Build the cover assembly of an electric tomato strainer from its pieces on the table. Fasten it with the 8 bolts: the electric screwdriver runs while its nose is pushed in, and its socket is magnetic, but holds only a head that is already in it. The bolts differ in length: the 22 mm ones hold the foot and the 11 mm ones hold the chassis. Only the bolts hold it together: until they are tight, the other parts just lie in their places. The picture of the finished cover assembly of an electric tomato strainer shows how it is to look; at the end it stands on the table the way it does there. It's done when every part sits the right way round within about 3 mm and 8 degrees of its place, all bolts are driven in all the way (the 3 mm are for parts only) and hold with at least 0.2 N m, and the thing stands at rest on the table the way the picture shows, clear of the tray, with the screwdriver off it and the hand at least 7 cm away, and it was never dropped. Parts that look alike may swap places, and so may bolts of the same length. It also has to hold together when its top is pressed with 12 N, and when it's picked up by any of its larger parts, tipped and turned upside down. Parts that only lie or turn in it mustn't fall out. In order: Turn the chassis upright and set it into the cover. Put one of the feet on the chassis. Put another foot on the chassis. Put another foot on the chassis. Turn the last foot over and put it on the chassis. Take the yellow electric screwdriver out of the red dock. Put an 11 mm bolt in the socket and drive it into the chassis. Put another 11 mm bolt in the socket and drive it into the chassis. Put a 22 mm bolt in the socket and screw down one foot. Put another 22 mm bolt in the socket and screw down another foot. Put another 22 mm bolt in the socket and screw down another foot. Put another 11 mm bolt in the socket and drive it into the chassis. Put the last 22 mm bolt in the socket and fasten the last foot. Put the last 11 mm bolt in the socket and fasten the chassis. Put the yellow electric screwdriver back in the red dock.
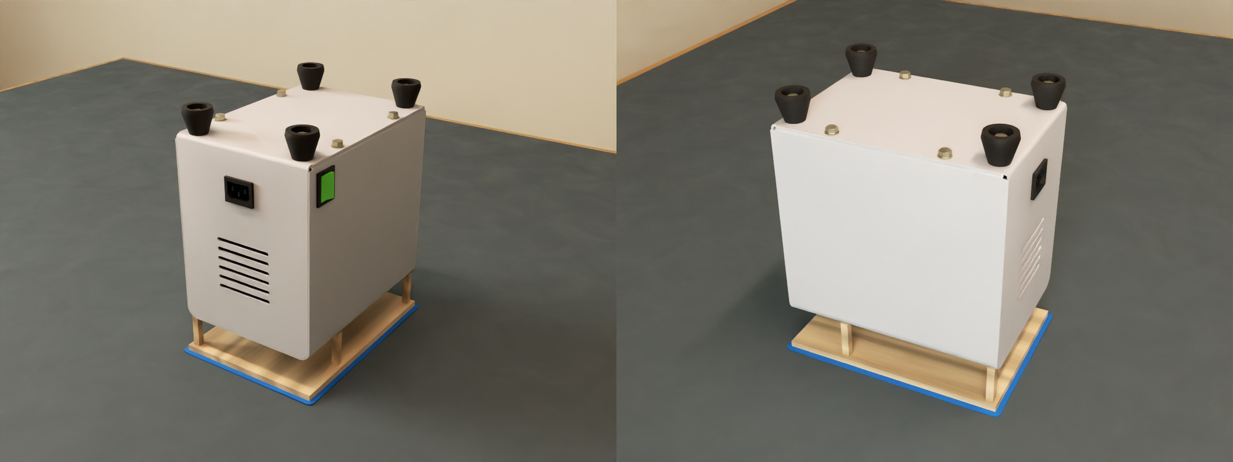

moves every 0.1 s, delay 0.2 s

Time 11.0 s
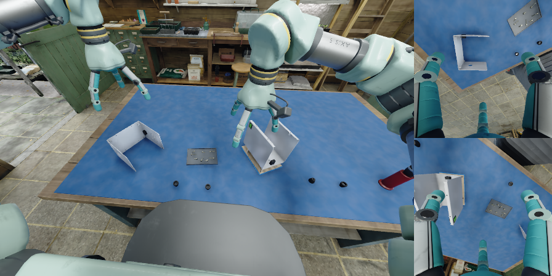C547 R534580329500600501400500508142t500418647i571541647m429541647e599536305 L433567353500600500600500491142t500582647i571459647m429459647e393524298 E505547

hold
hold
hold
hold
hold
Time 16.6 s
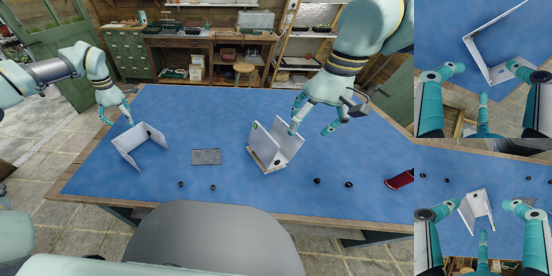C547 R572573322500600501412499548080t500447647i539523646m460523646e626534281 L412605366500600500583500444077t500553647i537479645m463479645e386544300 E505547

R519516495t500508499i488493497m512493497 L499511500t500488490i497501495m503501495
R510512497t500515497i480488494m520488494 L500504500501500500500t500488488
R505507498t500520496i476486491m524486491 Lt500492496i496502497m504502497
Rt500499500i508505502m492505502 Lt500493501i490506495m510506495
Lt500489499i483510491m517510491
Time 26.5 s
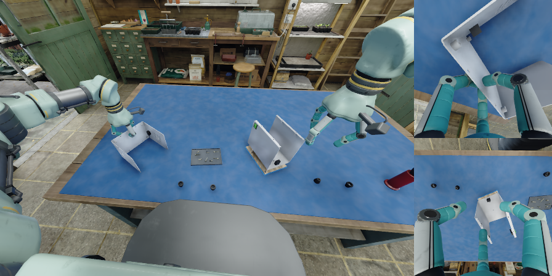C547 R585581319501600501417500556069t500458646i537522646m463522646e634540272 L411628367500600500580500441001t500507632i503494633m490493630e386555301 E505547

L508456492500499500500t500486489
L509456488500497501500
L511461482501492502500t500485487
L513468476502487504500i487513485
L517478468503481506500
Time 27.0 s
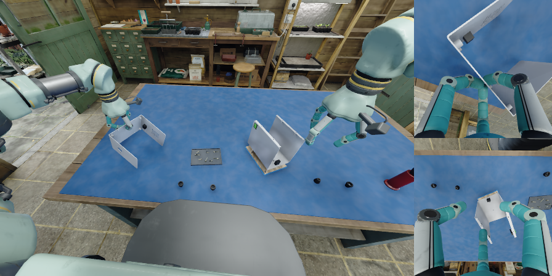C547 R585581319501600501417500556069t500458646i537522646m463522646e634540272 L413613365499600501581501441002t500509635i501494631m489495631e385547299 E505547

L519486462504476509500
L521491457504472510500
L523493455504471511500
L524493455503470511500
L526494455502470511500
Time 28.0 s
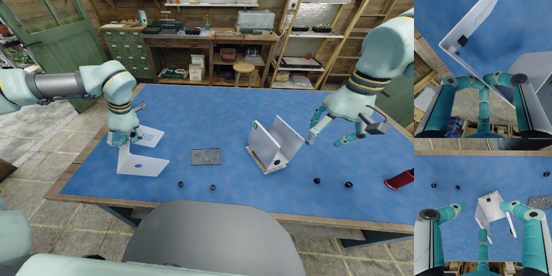C547 R585581319501600501417500556069t500458646i537522646m463522646e634540272 L429604333471596497595529508001t500509635i500495631m489496630e386540299 E505547

L529494460496471511500
L530494460494471510500
L530494461494471510500
L530494463493471509500
L529494464492470509500
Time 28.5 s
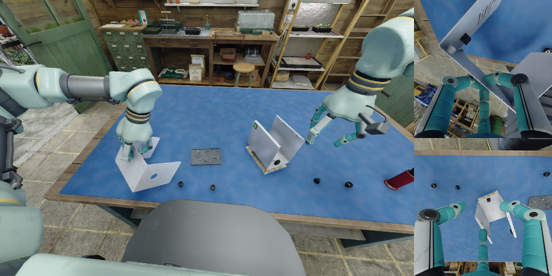C547 R585581319501600501417500556069t500458646i537522646m463522646e634540272 L440602316461589478578545543001t500509635i500496631m489496630e397541308 E505547

L529494465491471508500e517526513
L527495467491472507500
L523500473493477505500
L517504479494482504500
L511512487497488502500
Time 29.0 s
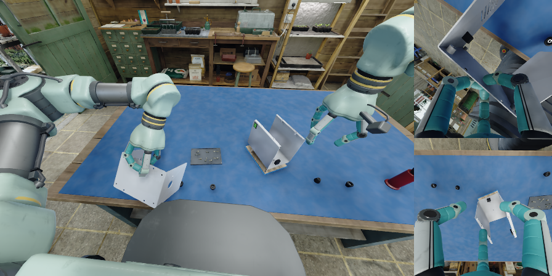C547 R585580319501600501417500556069t500458646i537522646m463522646e634540272 L453599301464580452548560564000t500508634i500496631m489497630e405549315 E505547

L505517493
L502518497
L500516499500499500500
L500512499
L500508499
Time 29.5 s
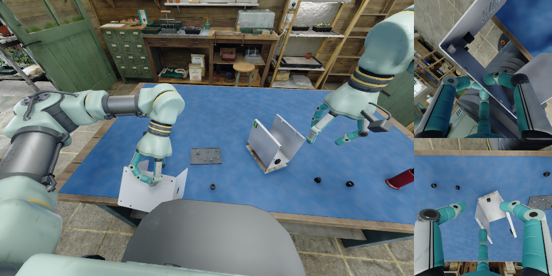C547 R585579319501600501417500556069t500458646i537522646m463522646e634539272 L458604295471576442535565568000t500508634i500496630m489497630e406560316 E505547

L501507500
hold
L502505501t500487489
Lt500486489i486515485m516509488
hold
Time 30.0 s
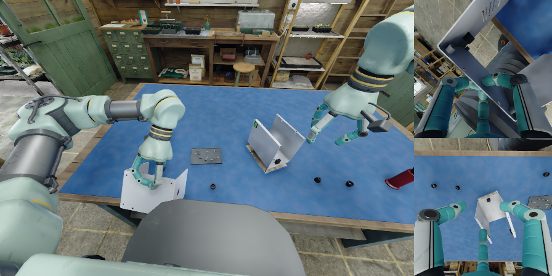C547 R585579320501600501417500556069t500458646i537522646m463522646e634539273 L458607295471576442534565568001t500506633i500493631m489494630e407562316 E505547

hold
Lt500487488
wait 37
L503502503
L503501505
L504500510
L505500515
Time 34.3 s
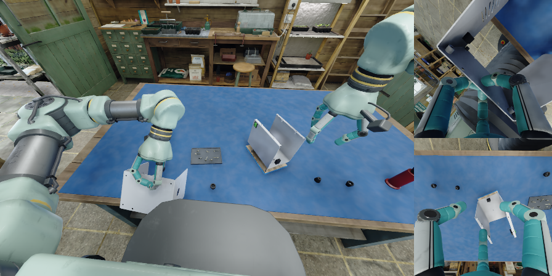C547 R585579320501600501417500556069t500458646i537522646m463522646e634539273 L458608295471576441534565568001t500505633i500492631m489493631e406562316 E505547

L506500521
L507500525
L507501529
L508502531
L508504533t500487488
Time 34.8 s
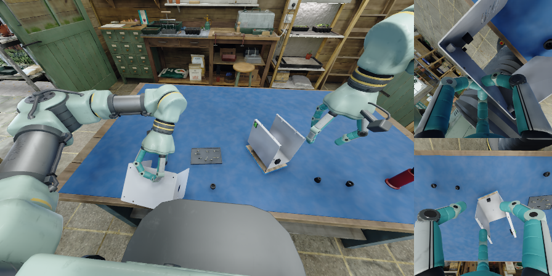C547 R585579320501600501417500556069t500458646i537522646m463522646e634539273 L459606301471576441534565567001t500505633i500492631m489493631e409559318 E505547

L507505533
L506507533
L505508531t500485487
L505509527t500484486
L504509524
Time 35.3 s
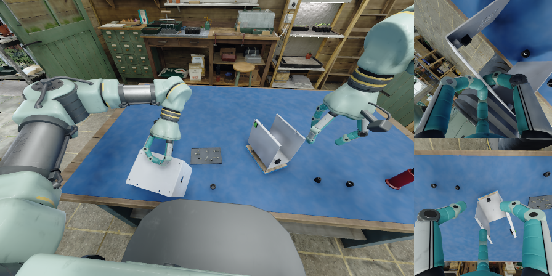C547 R585579319501600501417500556069t500458646i537522646m463522646e634539272 L461607315471576441534565567002t500508635i500493631m489493631e415553320 E505547

L502509520
L501509516
L500508512t500482484
L498506508
L497505504
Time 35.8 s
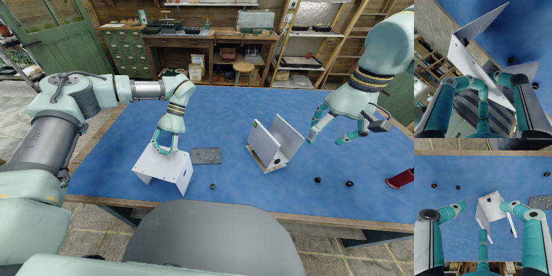C547 R585579319501600501417500556069t500458646i537522646m463522646e633539272 L464610325471576441534565567003t500510636i500494631m489494630e422551322 E505547

Lm516508489
hold
hold
hold
Li486513486
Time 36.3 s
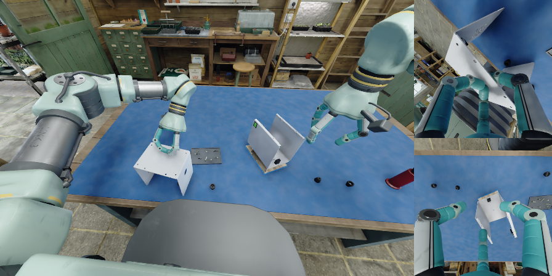C547 R585579319501600501417500556069t500458646i537522646m463522646e633539272 L464611327471576441534565568002t500510637i500495630m489495629e424551323 E505547

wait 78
L498502498t500484486i488510488m514506491
Lt500495491i501503496m504500497
Lt500512495i517494501m490492502
Lt500516497i522490503m484489504
Lt500518499i521491504
Lt500514501i521491503
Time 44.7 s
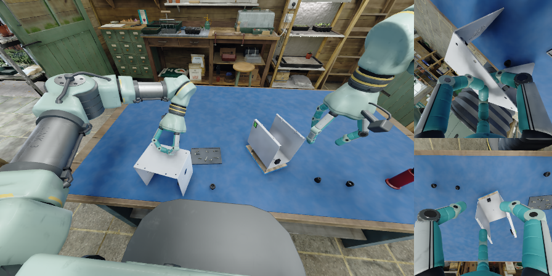C547 R585579319501600501417500556069t500458646i537522646m463522646e633539272 L464612327471576442534565568010t500516633i506493628m487493628e424552323 E505547

L499499499t500507501i511496501
Lt500502501i505498501
Lt500499500
Lt500499499i499501500
hold
hold
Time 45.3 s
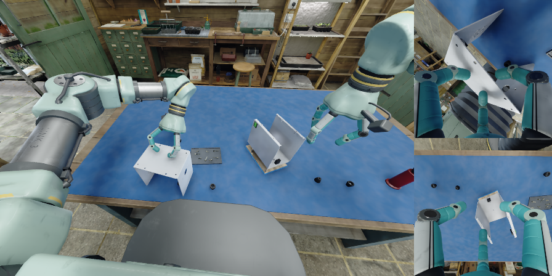C547 R585579319501600501417500556069t500458646i537522646m463522646e633539272 L464612327471576442534565568046t500531634i528484633m473485633e423552323 E505547

L500498500t500500499
L500498502
L501497506
L501497512
L502495518
L503492523
L504486522
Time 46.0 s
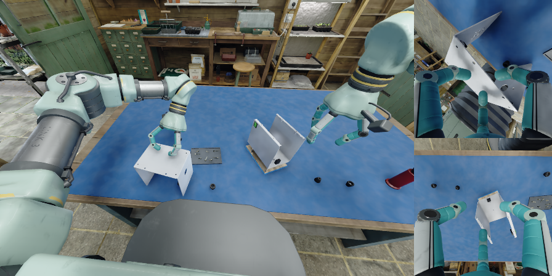C547 R585579319501600501417500556069t500458646i537522646m463522646e633539272 L464611329471576442534565568046t500531632i527485633m473485633e425551323 E505547

L503480515
L501480508
L500486502
hold
L499497499
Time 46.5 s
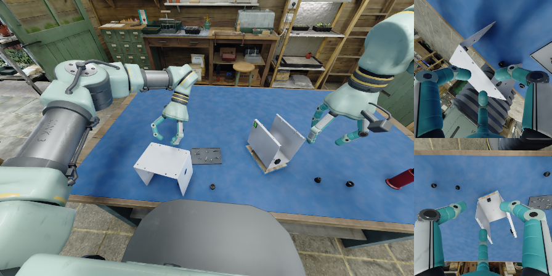C547 R585579319501600501417500556069t500458646i537522646m463522646e633539272 L466606337471576442534565568046t500531632i527485633m473485633e432545324 E505547

hold
hold
hold
hold
B499507500
B498517499
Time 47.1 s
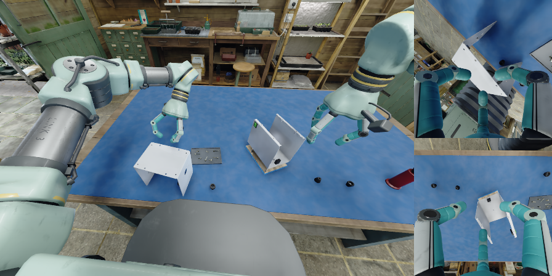C547 R585579319501600501417500556069t500458646i537522646m463522646e633539272 L466604338471576442534565568046t500531632i527485633m473485633e433543324 E505547

B497521498
R493496499 B498515499
hold
hold
hold
